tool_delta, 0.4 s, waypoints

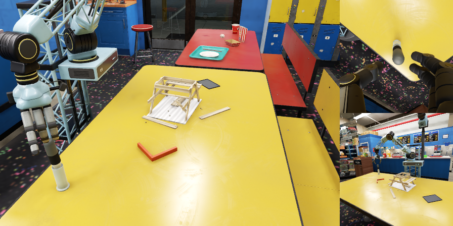R -421 472 723, 0 100 0, 47 0 -88, 61, tips 0 -43 175, 30 41 178, 0 41 178, -30 121 160. Base. Camera 729, 0 49 87, 100 1 0

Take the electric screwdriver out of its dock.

R498499524502502500501t500500500i500500500m500500500r500505496 B500500500
